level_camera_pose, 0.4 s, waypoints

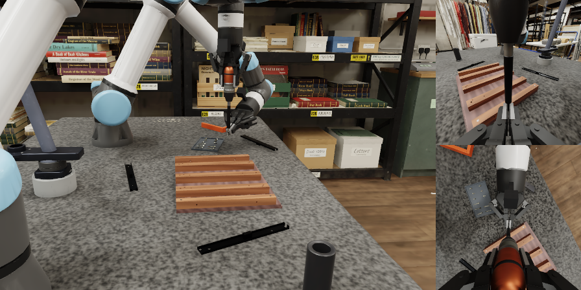R 37 119 1060, 0 100 -1, 89 0 -45, 35. L 50 280 1081, -46 35 -82, -87 0 49, 2. Camera 379, 0 30 95, 100 -1 0
R509530515500600499589500455035 L512570520454535418413500549002

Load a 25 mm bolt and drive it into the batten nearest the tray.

R509530515500600499589500455025 L512570520454535418413500549016
